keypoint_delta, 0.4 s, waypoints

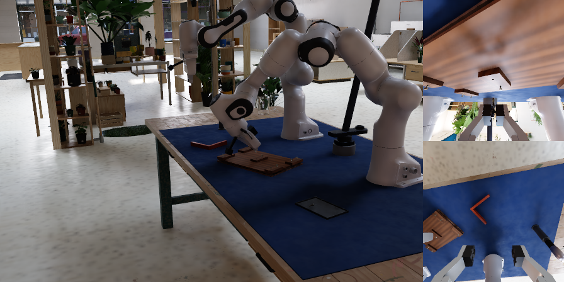R -115 280 2209, 0 100 0, -15 0 99, 50. L 163 533 1844, 57 80 19, -32 0 95, 6. Camera 610, -1 26 97, 100 3 0

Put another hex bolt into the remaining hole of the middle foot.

R500500500500500500500500500 L500524499502500495499500506
